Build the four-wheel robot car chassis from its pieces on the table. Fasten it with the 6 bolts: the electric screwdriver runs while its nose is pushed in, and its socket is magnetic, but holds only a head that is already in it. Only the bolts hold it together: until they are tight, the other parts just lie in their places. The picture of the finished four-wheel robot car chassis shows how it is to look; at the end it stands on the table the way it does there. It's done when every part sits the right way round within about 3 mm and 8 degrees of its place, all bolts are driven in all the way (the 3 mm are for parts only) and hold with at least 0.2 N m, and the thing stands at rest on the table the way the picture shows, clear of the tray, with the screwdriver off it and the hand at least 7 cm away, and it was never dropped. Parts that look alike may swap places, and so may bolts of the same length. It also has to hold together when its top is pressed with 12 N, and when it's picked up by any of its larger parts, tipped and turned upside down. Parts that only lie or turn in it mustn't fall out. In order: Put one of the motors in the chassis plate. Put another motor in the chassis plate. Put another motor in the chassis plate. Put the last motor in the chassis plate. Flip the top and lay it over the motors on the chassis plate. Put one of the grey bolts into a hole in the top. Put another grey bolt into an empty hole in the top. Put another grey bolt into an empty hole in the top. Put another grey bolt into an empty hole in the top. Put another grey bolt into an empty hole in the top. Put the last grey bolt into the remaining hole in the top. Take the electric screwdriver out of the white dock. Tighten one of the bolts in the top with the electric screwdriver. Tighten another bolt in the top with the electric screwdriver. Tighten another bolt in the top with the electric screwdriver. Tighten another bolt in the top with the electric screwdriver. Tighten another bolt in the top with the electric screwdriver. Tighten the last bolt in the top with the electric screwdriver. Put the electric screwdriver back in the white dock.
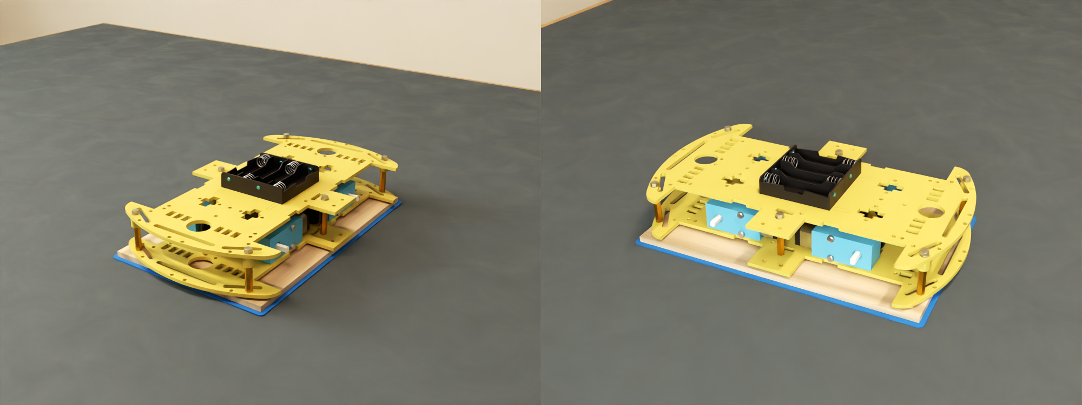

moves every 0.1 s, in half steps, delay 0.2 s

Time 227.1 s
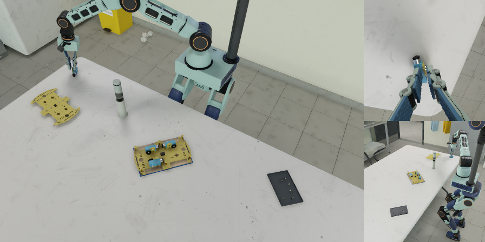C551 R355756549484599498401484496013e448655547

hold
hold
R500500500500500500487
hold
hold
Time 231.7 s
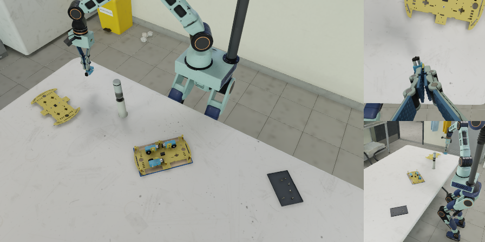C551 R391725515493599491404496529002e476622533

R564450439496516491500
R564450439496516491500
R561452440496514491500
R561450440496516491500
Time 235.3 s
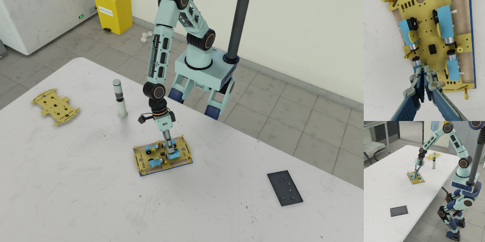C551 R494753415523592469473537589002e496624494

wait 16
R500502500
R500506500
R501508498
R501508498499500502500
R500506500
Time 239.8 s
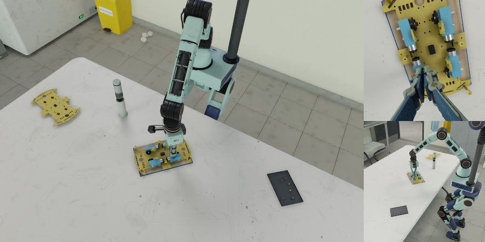C551 R496755412500600501470499595002e518630477

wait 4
R498500499500500500506
hold
R500500500499500502514
R500500500499500502504
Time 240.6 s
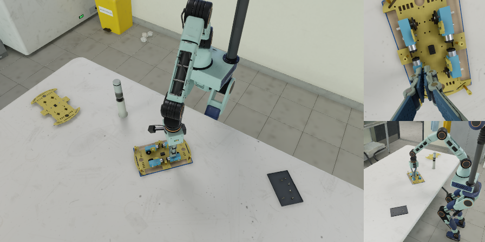C551 R496755412500600502470499595002e517631477

R502500501500500500497
hold
hold
hold
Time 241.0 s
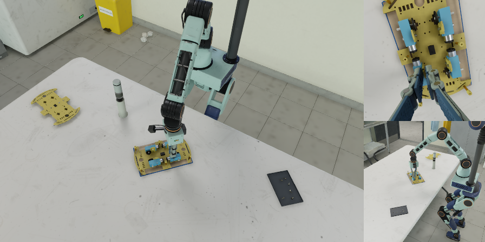C551 R496755412500600501470499596013e518630477

hold
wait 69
R500498500
R500492500
R500484500
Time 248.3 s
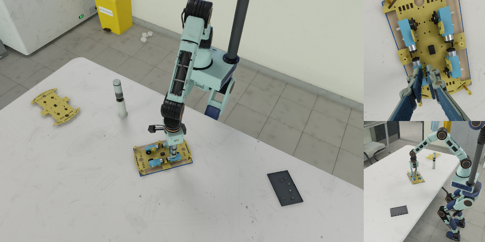C551 R496755412500600501470499596013e518630477

R500476500
R501470498
R501470498
R500476500
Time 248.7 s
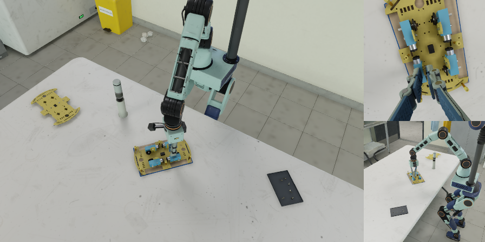C551 R496750412500600501470499596013e518628479

R500482500
R500490500
hold
hold
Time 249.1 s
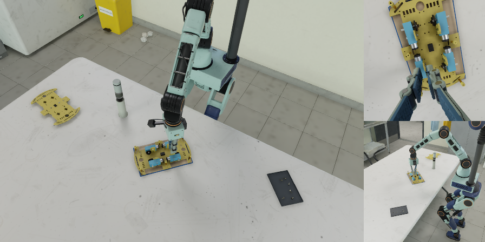C551 R496746412500600501470499596013e519627481

R500500500
hold
B500501500
B500505500
B500512500
B500520500
B500526500
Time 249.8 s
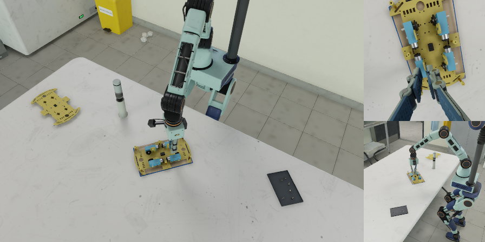C551 R497746411500600501470499596013e519627480

B500530500
B500531500
B500532500
B500531500
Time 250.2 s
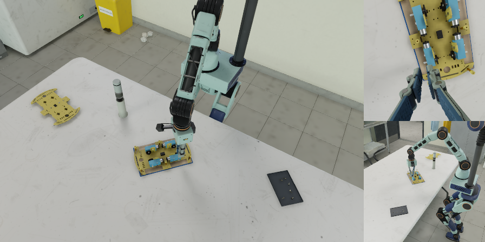C551 R506746406500600501470499596013e528627475

B500527500
B500520500
B500514500
B500507500
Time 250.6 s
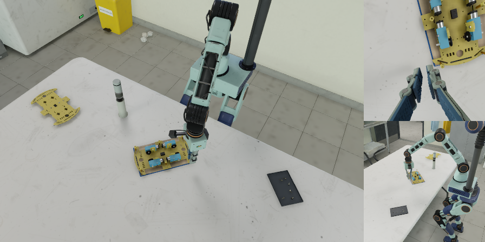C551 R519746398500600501470499596013e541627467

hold
hold
hold
hold
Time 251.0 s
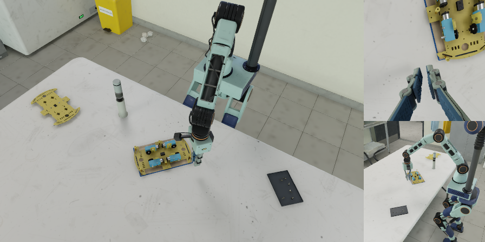C551 R521746397500600501470499596013e543627466

hold
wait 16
R494498503
R486494509499502502503
R472488519496506503500
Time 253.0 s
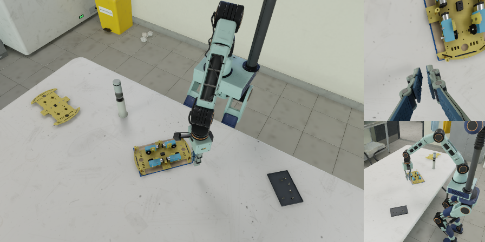C551 R521746397500600501470499596013e543627466

R456480529494508503500
R439474538492512507500
R430470547491514509500
R428468550490514506500
